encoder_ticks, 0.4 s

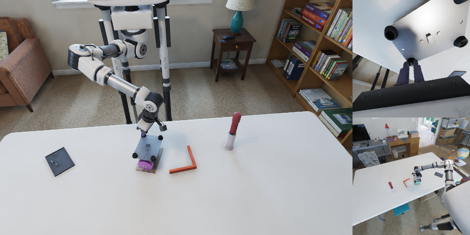R joints 41 107 -106 110 -78 88 5, 667 27 119, -15 -27 -95, 86 -51 1, 12. Torso joints 637. Base. Camera 1349 125 851, -72 6 -69, 9 100 -1
2516,3261,839,3299,1162,3046,2103,12,637,0,0,2048

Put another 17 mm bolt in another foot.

2544,3270,849,3306,1164,3047,2070,12,637,0,0,2048
